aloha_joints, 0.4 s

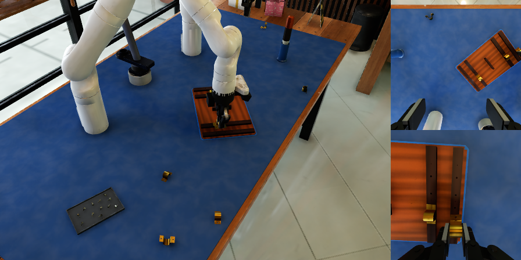R joints 42 40 23 100 -20 45 35, 482 -113 836, 0 0 -100, 69 -72 0, 18. L joints -4 11 -31 87 6 83 154, 415 198 1113, 0 0 -100, 0 -100 0, 85. Camera 875 -877 1617, -40 60 -70, 83 55 0
[-0.078, 0.197, -0.533, 1.523, 0.100, 1.450, 2.682, 1.00, 0.733, 0.691, 0.401, 1.737, -0.357, 0.788, 0.605, 0.21]

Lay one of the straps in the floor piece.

[-0.078, 0.196, -0.533, 1.524, 0.100, 1.449, 2.683, 1.00, 0.736, 0.720, 0.395, 1.755, -0.386, 0.737, 0.573, 0.15]
